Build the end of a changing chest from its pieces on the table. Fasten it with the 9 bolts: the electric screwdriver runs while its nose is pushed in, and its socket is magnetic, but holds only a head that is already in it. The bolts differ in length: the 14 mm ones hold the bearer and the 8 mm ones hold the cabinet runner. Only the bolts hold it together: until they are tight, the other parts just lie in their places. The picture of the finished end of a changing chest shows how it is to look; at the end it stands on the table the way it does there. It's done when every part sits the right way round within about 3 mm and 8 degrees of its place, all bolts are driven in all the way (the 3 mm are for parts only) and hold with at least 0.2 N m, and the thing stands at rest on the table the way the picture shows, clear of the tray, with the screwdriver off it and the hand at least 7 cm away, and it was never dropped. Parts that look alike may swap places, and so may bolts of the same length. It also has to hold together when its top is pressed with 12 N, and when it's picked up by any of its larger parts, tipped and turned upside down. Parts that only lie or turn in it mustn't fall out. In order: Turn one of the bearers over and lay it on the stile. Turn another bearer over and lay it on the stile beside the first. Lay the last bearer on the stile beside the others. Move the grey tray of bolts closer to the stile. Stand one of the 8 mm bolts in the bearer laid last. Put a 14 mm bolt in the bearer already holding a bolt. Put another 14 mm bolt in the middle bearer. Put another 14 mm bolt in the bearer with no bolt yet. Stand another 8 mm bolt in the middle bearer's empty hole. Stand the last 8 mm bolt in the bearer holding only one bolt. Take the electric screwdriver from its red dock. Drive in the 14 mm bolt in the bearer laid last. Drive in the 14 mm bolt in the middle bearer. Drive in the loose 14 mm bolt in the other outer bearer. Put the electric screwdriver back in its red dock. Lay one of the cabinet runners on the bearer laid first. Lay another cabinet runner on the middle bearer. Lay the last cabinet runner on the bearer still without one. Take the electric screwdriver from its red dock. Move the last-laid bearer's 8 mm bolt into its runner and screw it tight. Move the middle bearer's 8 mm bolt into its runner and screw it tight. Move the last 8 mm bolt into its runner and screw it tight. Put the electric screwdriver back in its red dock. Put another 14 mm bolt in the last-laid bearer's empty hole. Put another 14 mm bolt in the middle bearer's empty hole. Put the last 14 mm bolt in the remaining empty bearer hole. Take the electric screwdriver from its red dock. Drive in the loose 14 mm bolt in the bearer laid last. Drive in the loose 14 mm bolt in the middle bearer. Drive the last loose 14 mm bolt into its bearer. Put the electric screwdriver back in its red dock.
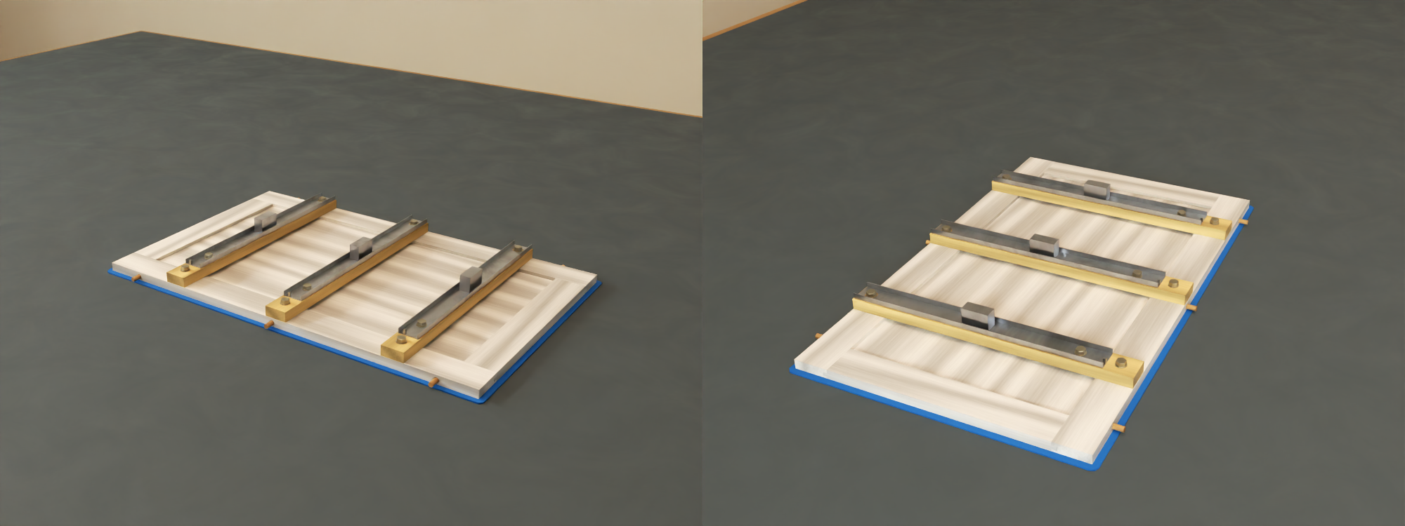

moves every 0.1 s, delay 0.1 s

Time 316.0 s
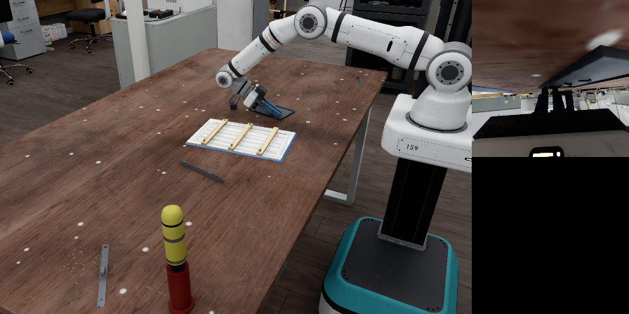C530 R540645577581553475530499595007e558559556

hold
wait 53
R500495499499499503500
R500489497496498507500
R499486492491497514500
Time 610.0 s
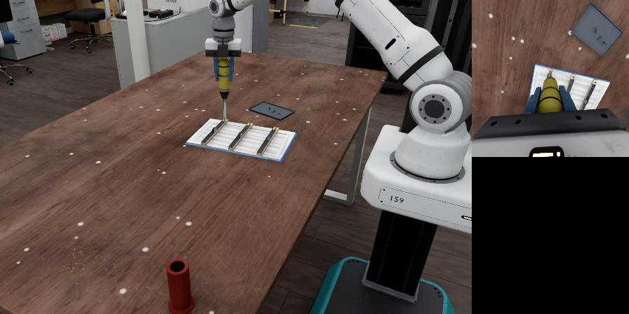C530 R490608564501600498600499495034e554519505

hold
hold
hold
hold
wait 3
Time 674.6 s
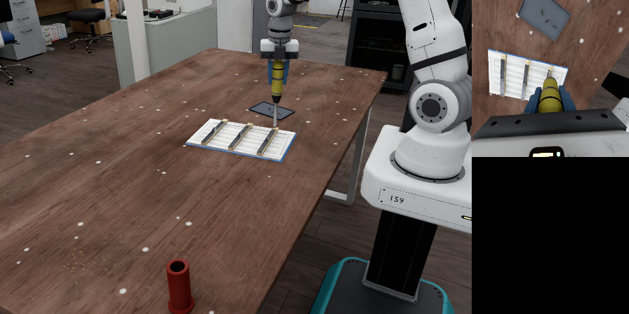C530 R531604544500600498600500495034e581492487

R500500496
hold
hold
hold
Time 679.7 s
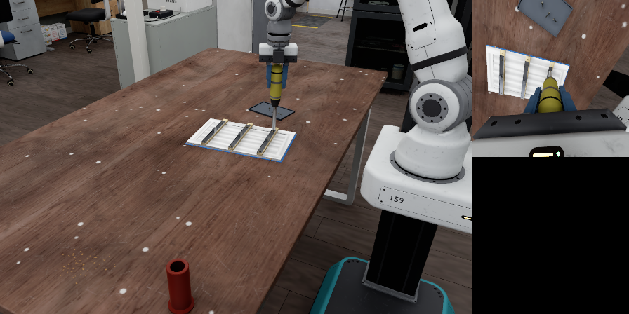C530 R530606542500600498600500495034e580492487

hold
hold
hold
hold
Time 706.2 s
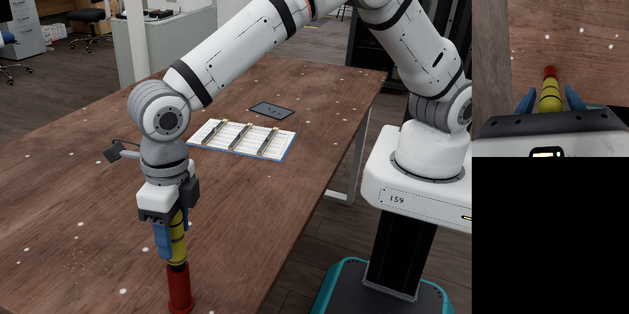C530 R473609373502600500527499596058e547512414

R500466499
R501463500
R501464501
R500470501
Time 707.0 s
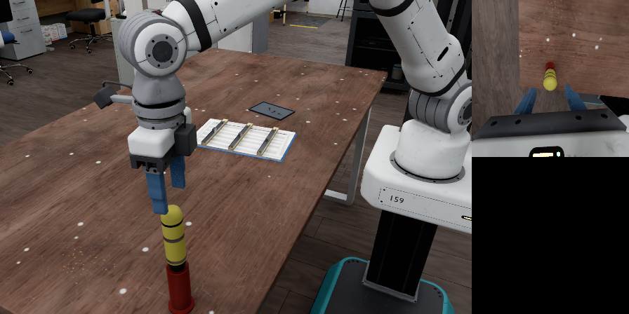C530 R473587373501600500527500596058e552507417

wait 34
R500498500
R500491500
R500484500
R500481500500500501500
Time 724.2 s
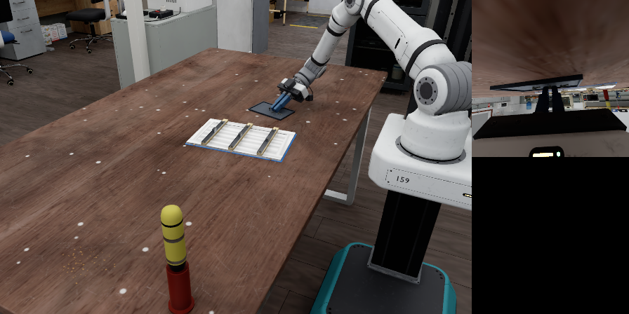C530 R534645587431553450559500419006e594543559

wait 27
R499498499
R498493498503499500500
R495487497508496500500
R489484493515490500500
R483486489522485500500
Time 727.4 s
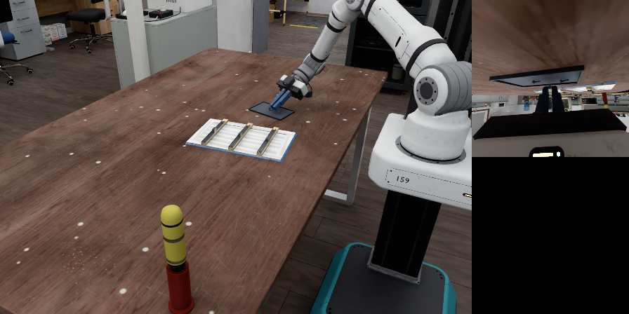C530 R533641586433556451562505421006e593540557

R480489488526482500500
R480491489526481500500
R479493490525480500500
R479494490525479500500
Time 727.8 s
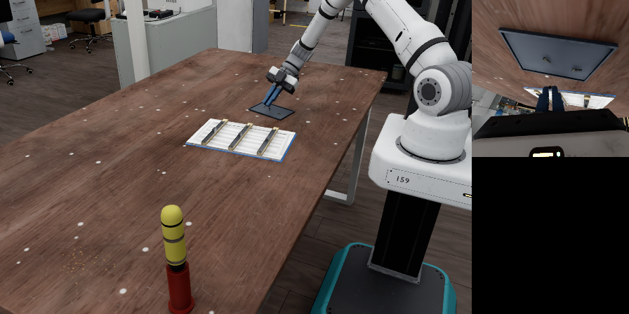C530 R525637582445572459579529446006e587529548

R481495489525479500500
R482496489524478501500
R482497489523478501500
R481497490523477500500
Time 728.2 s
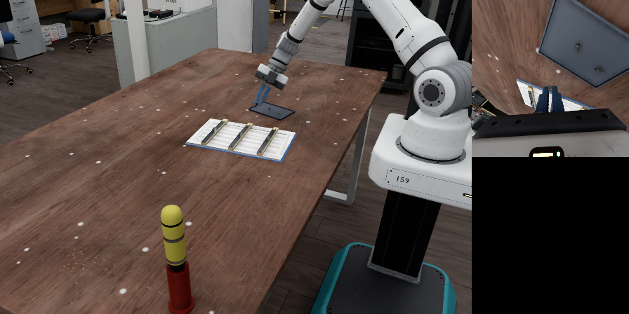C530 R517635577455584471589542485006e580521539

R480497489522477500500
R480499488522476500500
R479500488522476501500
R479499489521476501500
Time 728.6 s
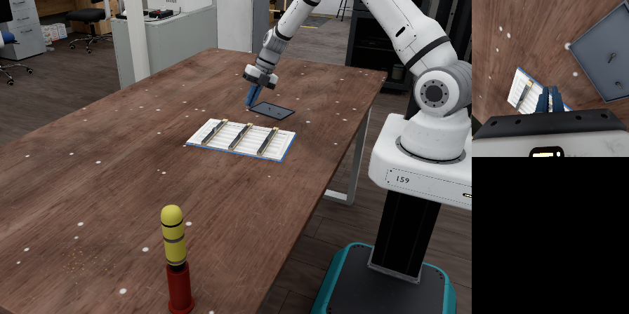C530 R509634573463592485587540528006e574516531

R479499489521476500500
R480501489521475499500
R481503489520475500500
R481504489520475500500
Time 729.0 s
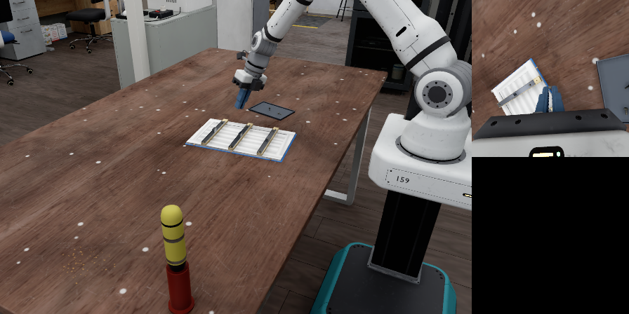C530 R501635568465594500570526567006e569514523

R481506490519475499500
R480506490518477499500
R485508492513483499500
R492508494508490499500
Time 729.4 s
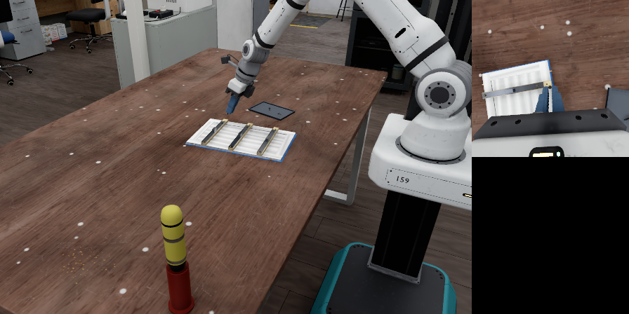C530 R493637564464592513543504590006e564514518

R497506497503495500500
hold
R500500500500500500500
hold
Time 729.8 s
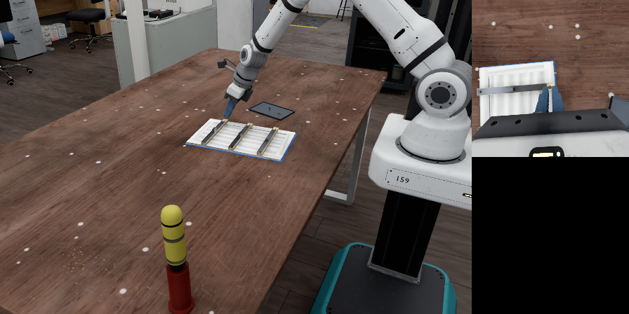C530 R492639563463592515537500593006e562515517

hold
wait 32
R500500500
R499503500
R499505500
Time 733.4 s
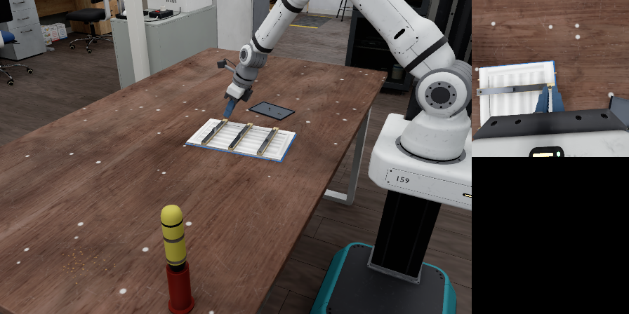C530 R492639563464592515537500593006e562515517

R499506500
R500504500
hold
R501502499
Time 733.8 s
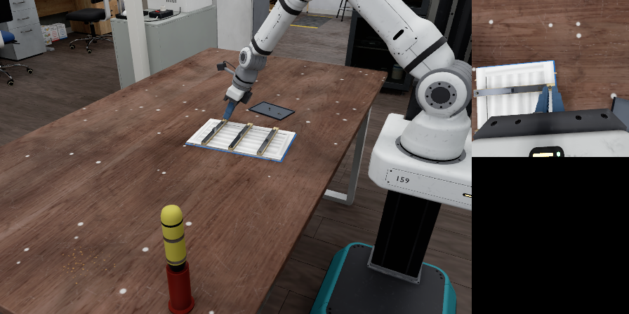C530 R492641563464592515538500593006e561517517

hold
R500501500
hold
R500501500
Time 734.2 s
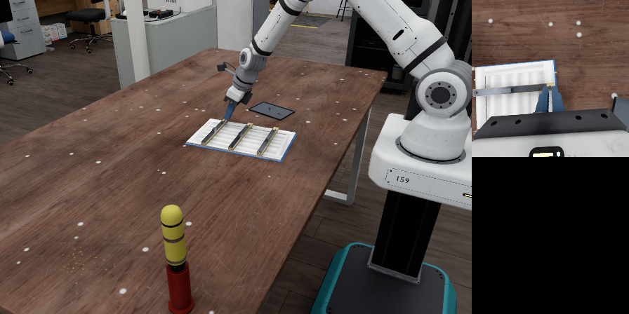C530 R492642563464592515537500593006e561517518

R500502500
hold
R500501500
R500501500
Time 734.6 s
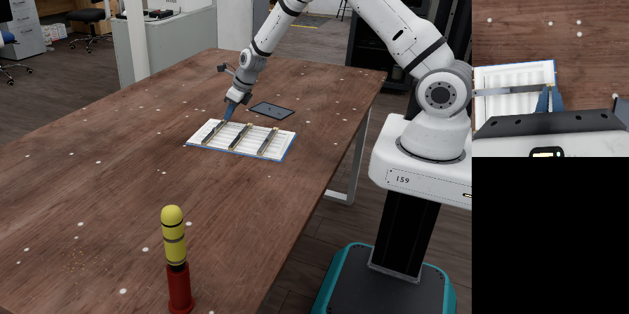C530 R492642563464592515537500593006e561517518

R501502500
R500502500
hold
hold
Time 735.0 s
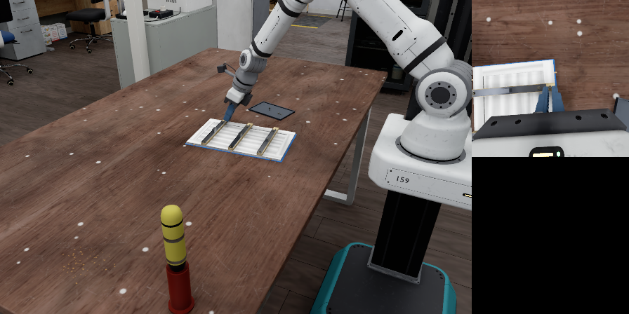C530 R492643563464592515538500593006e560518518

hold
hold
hold
hold
hold
R500500500500500500509
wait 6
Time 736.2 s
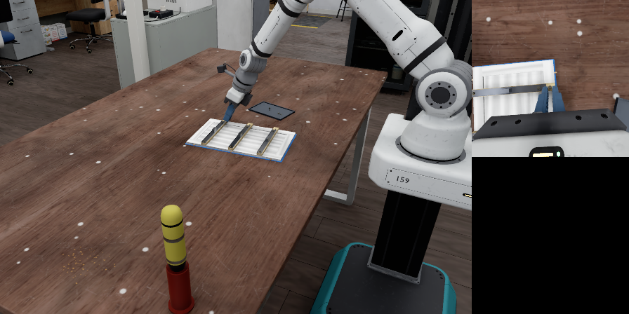C530 R492643563464592515538500593008e560518518

R500495500
R501488500
R500484500
R500486501
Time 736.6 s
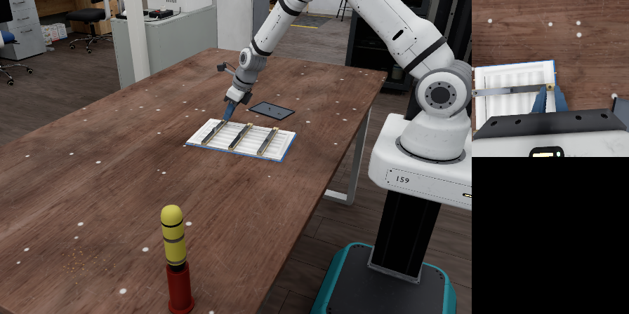C530 R492641563464592515538500593015e561516517

R499491501
R500496500
hold
hold
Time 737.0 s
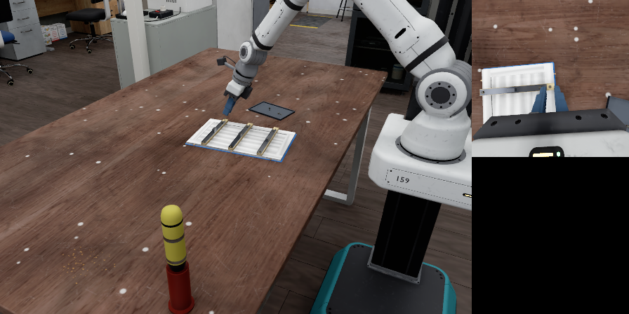C530 R492637563464592515537500593015e563514516

hold
hold
hold
hold
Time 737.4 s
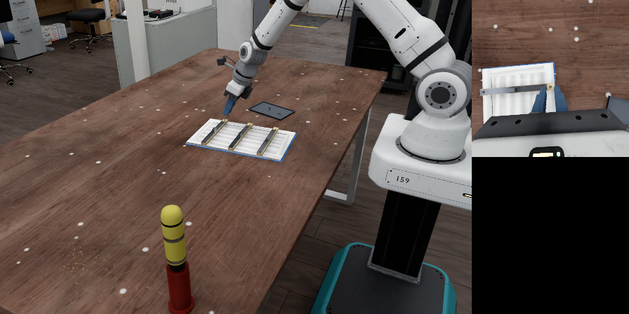C530 R492637563464592515537500593015e563514516

hold
hold
hold
hold
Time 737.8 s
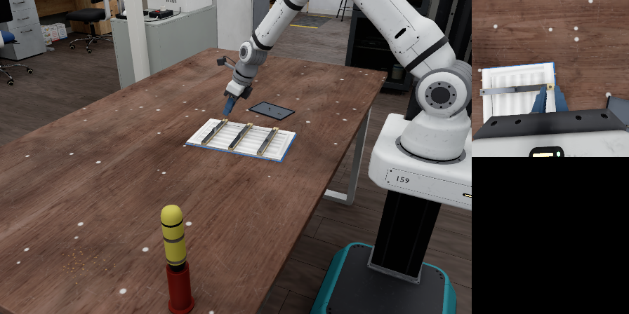C530 R492637563464592515537500593015e563514516

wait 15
R503498501499500499500
R509496504496501497500
R518494508491501494500
R528494511486502489500
R535495514483502484503
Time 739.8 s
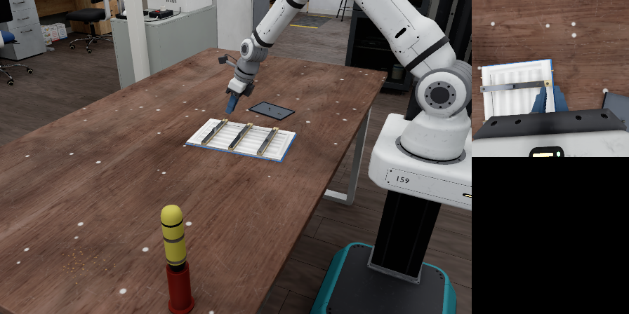C530 R495636564468594509538504592015e564514518

R540497516482503479500
R542500517482503476500
R542501518484504475500
R542503517486504474503
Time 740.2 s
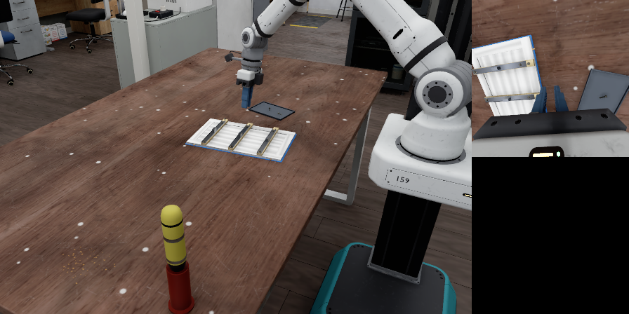C530 R510634570493599486544515588015e566519527

R540504514487504473503
R538505512489504472495
R536506511490505472500
R533507510492505473500
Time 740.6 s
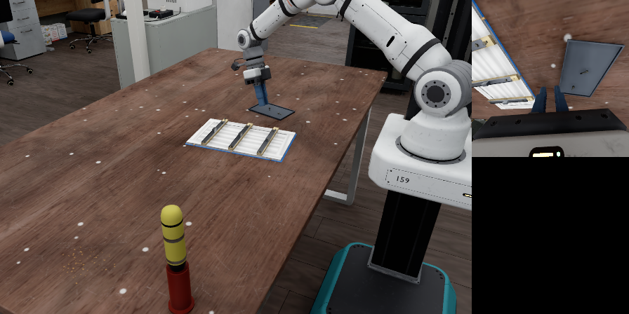C530 R525635576523592469554515583016e564534537

R529510510493505476500
R522512509495504481500
R514512506497502487500
R507509503498501492500
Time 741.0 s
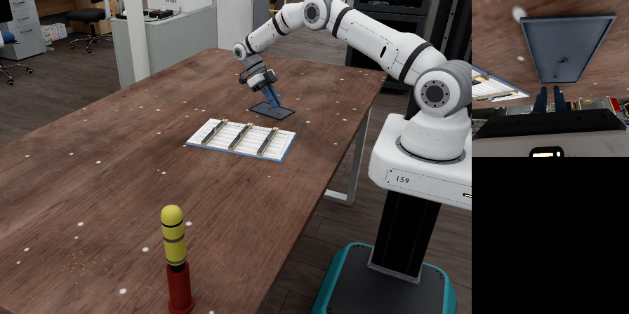C530 R538639581551574456563502578013e561552544

hold
R501502500
hold
hold
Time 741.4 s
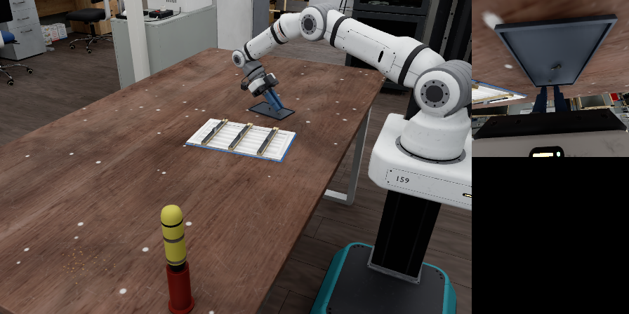C530 R540642581556569454564499577013e560558545

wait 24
R500500500
R500503501
R500505502
R500506501
R500505500
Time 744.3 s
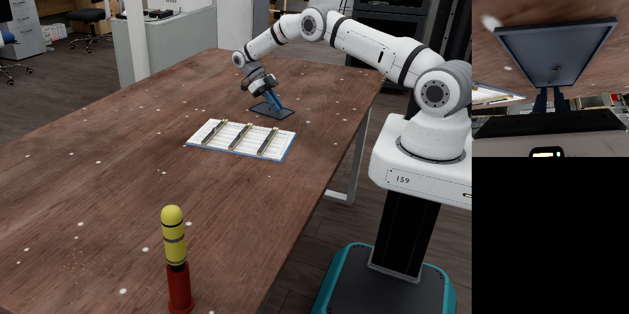C530 R540643582556569455564499577013e560559545

R499504499
R499503500
R500502500
R501501500
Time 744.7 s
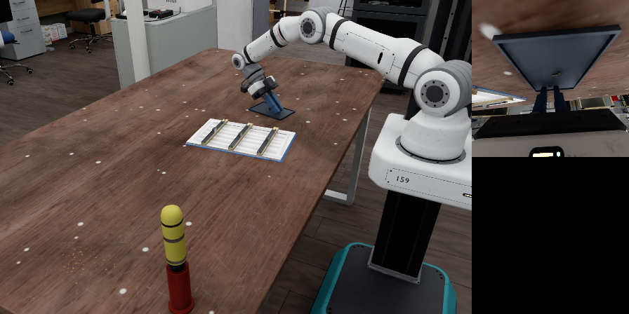C530 R540645582556569455564499577013e560560546

R501501500
hold
R500500500500500500496
hold
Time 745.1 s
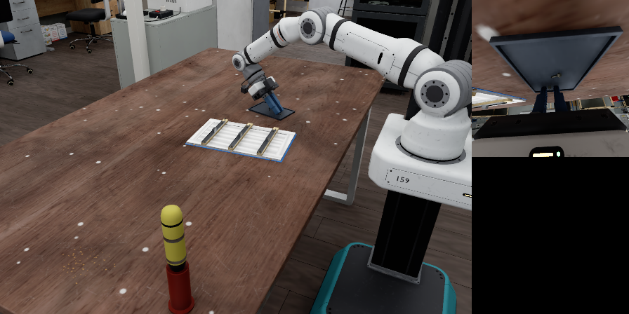C530 R540645582556569455564499577013e560561546

R500499500500500500496
R500500500500500500497
hold
hold
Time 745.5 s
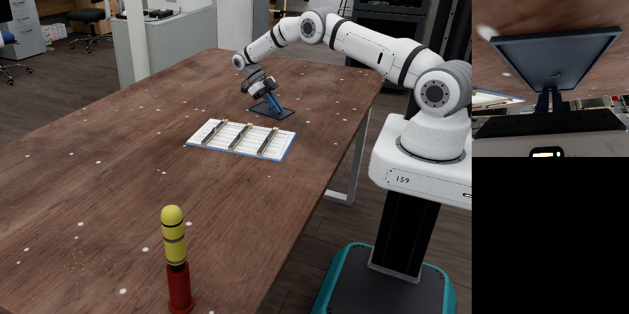C530 R540645582556569455564499577006e560561546

hold
R500500500500500500497
hold
hold
hold
hold
R500500500500500500504
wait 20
R499496499500500502500
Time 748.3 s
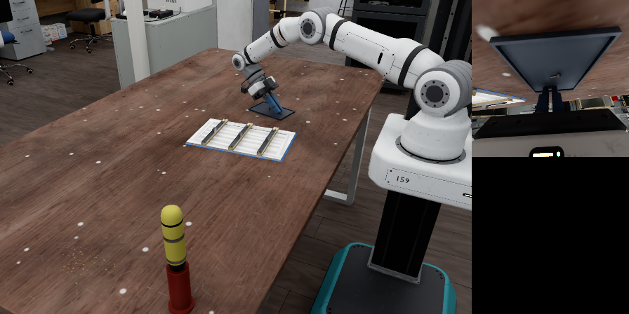C530 R540645582556569454564499577006e560561546

R498490497498500506500
R496486495495500513500
R493487492492499523500
R490490490491499529500
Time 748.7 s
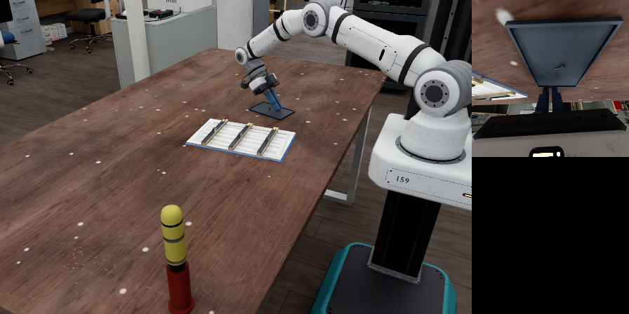C530 R539641581547574451563510577006e562555546

R489491488491500532500
R489493489493501533500
R488494489495501534500
R487495488498502534500
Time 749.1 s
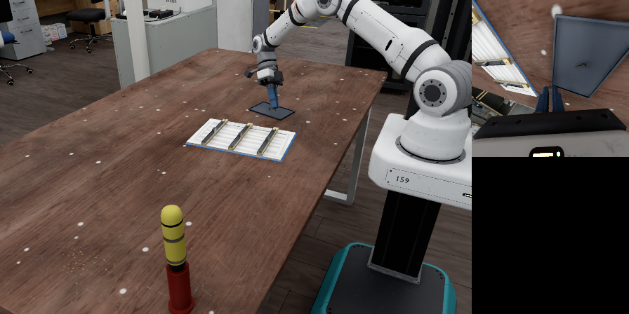C530 R535638576512581443550545574006e570541546

R486496487501504533500
R485496486505505533500
R484497484509506532500
R481497483515507529500
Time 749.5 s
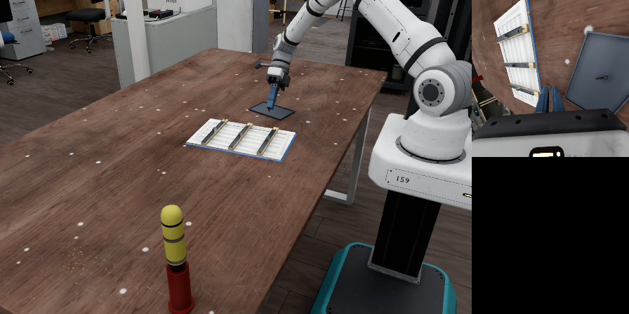C530 R529636571471580447528560575006e579528544

R480497481520507525500
R479498479526505518500
R479500479530502511500
R479501480532499504500
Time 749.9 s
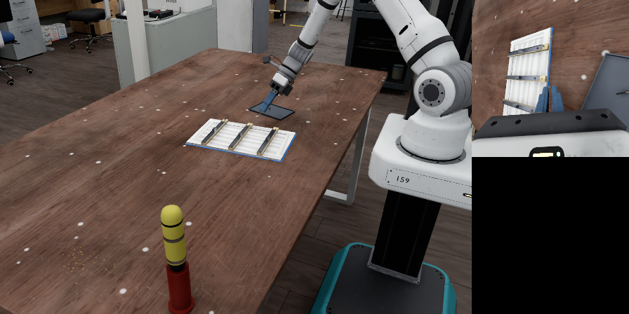C530 R521636563444578474518542589006e583515536

R479503481530497498500
R483506484524496495500
R488509489517496494500
R494508494509497496500
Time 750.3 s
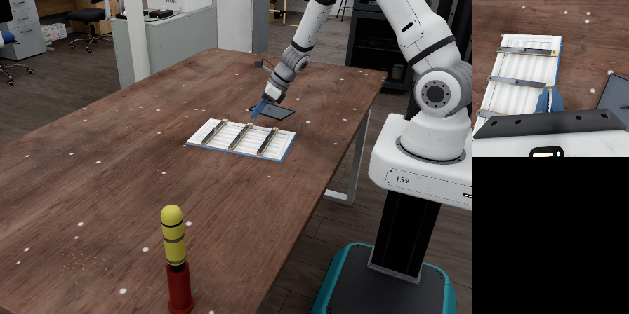C530 R514638556447584503514506599006e577507522

R497504498
hold
R499500500500500500500
hold
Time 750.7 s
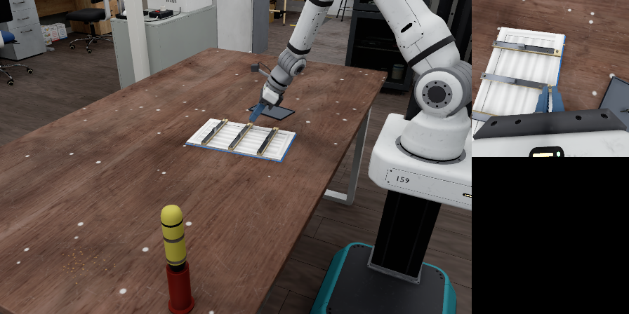C530 R513639555449586506512500599006e574507520

hold
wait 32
R500501501
R500503501
R499505501
